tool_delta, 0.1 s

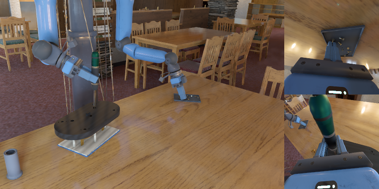R -177 337 979, 88 47 1, 1 0 -100, 30. L 247 553 1321, 36 91 -19, 44 1 90, 2. Base. Camera 573, 1 38 92, 100 -3 0

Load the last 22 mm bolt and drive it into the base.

R500499500500500500470 L499500498500500500499 B500500500
